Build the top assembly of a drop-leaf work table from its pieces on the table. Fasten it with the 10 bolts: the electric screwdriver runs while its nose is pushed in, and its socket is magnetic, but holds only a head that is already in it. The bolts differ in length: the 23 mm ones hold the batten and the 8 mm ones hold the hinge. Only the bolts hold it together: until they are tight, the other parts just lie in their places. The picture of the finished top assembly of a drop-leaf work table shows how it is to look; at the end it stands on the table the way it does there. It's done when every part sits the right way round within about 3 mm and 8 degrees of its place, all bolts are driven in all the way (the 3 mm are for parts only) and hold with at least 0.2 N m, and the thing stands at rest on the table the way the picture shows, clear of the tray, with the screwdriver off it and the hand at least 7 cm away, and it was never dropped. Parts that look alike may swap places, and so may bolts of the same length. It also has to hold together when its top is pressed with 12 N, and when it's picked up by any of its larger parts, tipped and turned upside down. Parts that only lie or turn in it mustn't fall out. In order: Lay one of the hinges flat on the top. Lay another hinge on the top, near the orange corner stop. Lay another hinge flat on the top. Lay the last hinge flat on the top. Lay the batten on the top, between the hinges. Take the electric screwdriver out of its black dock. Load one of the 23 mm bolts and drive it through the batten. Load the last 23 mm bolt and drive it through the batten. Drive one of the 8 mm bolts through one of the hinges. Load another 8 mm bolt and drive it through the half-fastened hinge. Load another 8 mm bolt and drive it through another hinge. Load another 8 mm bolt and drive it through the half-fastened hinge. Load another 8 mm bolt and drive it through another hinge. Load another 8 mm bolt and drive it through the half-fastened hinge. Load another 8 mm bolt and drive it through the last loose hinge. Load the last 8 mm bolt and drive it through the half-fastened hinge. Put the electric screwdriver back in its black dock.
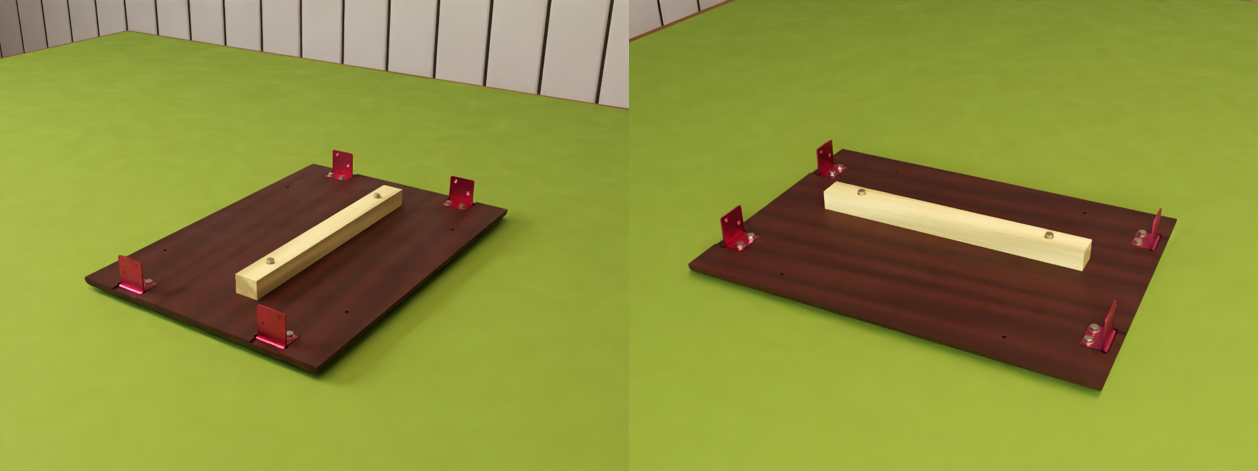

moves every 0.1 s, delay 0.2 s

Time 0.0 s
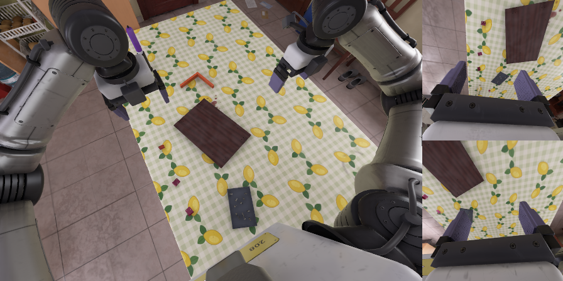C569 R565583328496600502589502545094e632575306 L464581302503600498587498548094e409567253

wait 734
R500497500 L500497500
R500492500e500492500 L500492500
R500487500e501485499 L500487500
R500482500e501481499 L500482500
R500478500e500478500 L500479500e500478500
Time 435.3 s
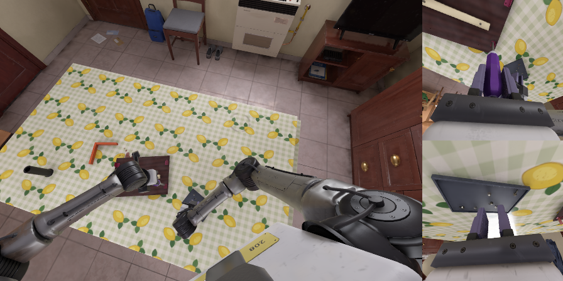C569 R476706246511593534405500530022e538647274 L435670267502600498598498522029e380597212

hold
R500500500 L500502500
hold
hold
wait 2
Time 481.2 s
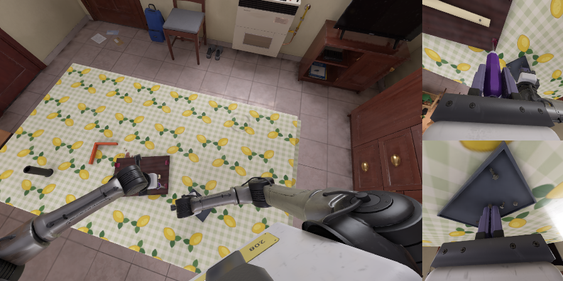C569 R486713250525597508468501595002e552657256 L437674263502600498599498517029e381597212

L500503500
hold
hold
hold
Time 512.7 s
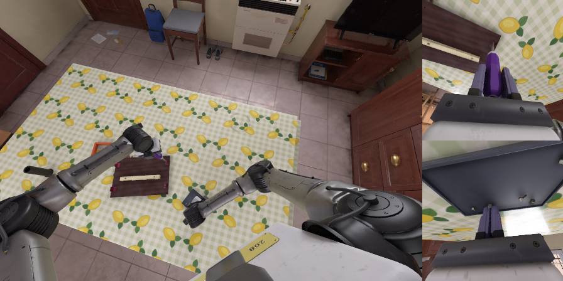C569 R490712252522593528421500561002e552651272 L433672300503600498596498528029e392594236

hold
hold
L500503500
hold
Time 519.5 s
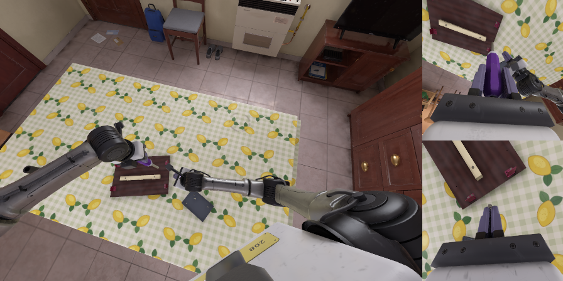C569 R462697276442580516531503595002e565657259 L432644284507600500597493523029e380580221

L499500499
L499499500
R499500500
hold
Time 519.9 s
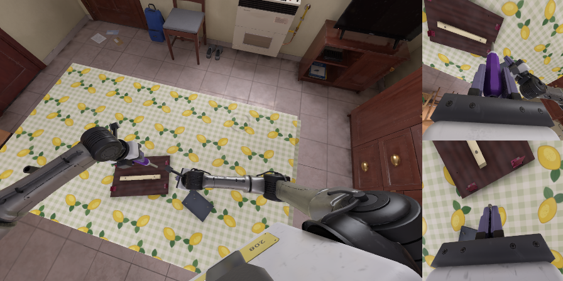C569 R464697276444582513527503596002e566657261 L430645285509600501597491524029e379580220

L500499500
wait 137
R499499501 L501498500
R497499503501502502500 L503495499500500501500
R493498506502505505500 L506492498500500502500
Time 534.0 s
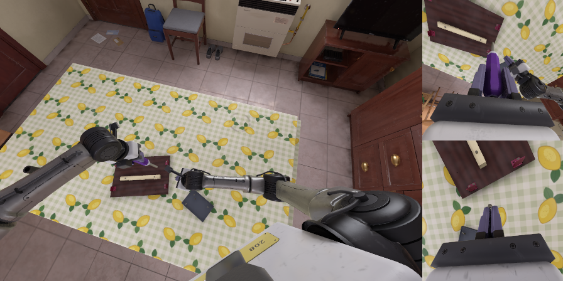C569 R463697276444582513526503596002e566657261 L430645285509600501597491524029e379580220

R489496510503509507500 L511492496499500504500
R485494515504513510500 L515493496499500504500
R481492519505515512500 L515497498499501503500
R479492521506516513500 L511500499
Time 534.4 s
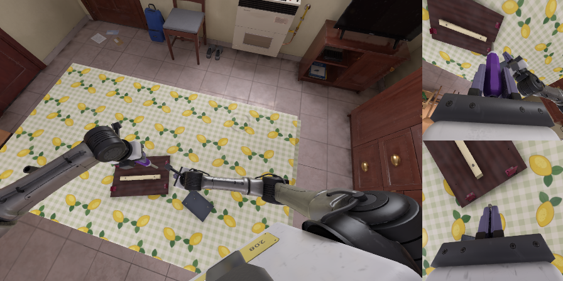C569 R460696279439577521536502593002e564657258 L434642283505600500597495524029e380579221

R480492520506515512500 L505500499500500501500
R484494515505512509500
R488495511504508505500
R493497507502504502500
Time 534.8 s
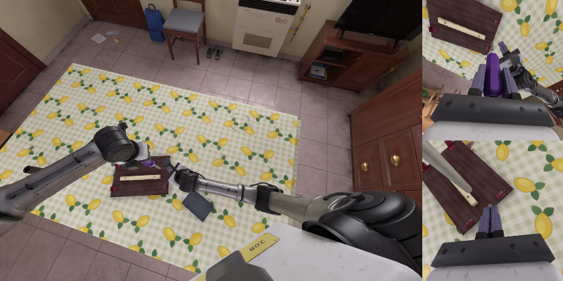C569 R452694286434563541555504583002e557659249 L438642283503600499597498523029e382579225

R497499503501501501500
hold
hold
hold
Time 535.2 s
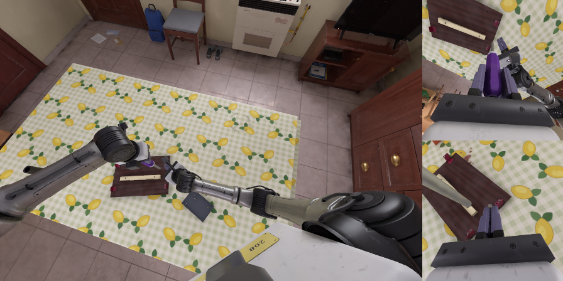C569 R449693289434559546559503581002e553659246 L438642283503600499597498523029e382579225

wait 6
R500500501 L500499501
hold
hold
hold
hold
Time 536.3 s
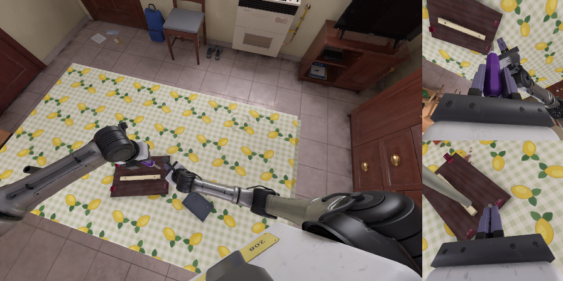C569 R449693289434559546559503581002e553659246 L438642283503600499597498523029e382579225

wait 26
L500499500500499500500
L500500501500497500500
L501500503500494500500
L503500505500490500500
R500500500 L504501506500487500500
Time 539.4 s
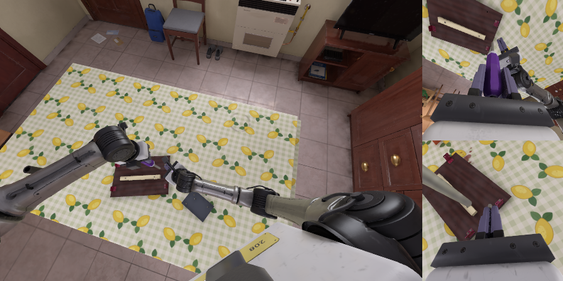C569 R449693289434559546559503581002e553659246 L438642283503600499597498525029e382579225

L503501506500486500500
L503500505500488500500
L502500504500491500500
L501500502501495500500
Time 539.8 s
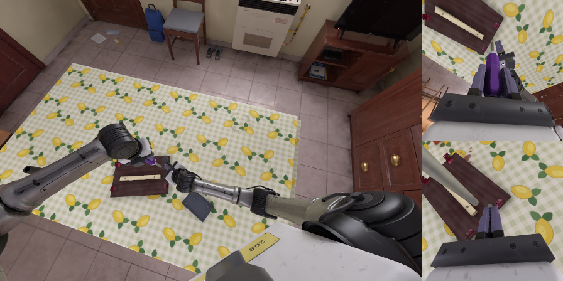C569 R449693289434559546559503581002e553659246 L439643285503600499591498542029e383581227

L501500501501498500500
hold
L500499500
hold
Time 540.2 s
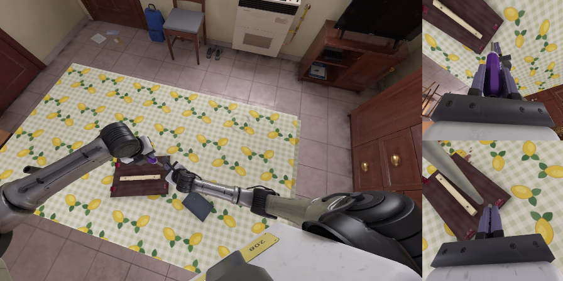C569 R449693289434559546559503581002e553659246 L440643287503600501587497550029e384582228

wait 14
L501500501
L503500502
L505500503
L506500503
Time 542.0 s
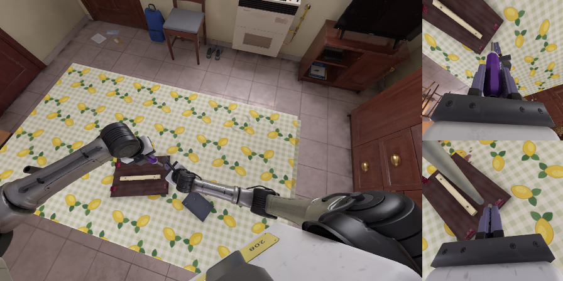C569 R449693289434559546559503581002e553659246 L440643287503600500587497550029e384582228

L505500502
L503500502
R500499500 L501501501
hold
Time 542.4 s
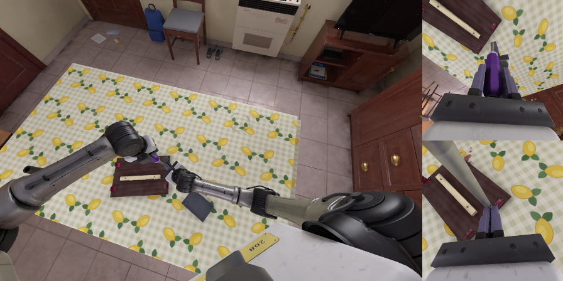C569 R449693289434559546559503581002e553659246 L443644288503600500586497550029e386582230

L500501500
hold
L500501500
L500501500
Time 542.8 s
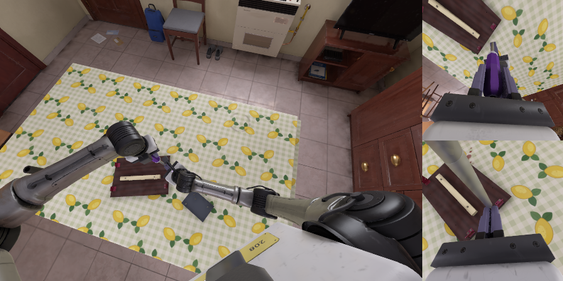C569 R449693289434559546559503581002e553659246 L443644288503600500586497550029e386583231

L500502500
hold
L500500500
L500500500
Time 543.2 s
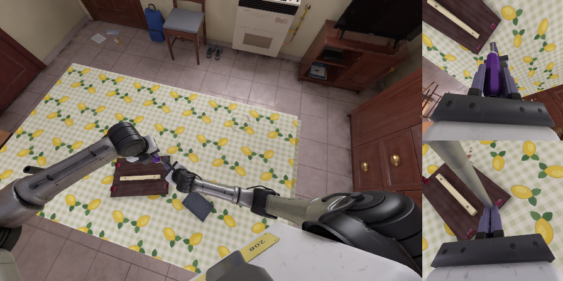C569 R449693289434559546559503581002e553659246 L443645288503600501586497550029e386583231

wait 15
R500500500500500500515
R500500500500500500512
hold
hold
hold
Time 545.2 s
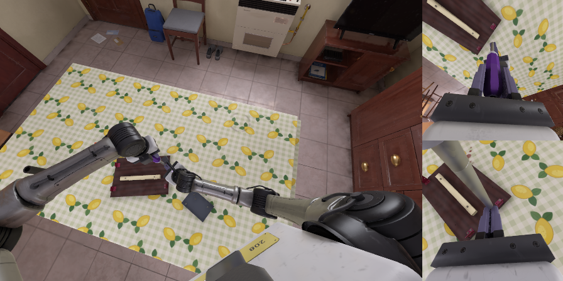C569 R449693289434559546559503581005e553659246 L443646288503600501586497550029e386584231

hold
hold
R503501498 L499499501
R507502495 L497501503
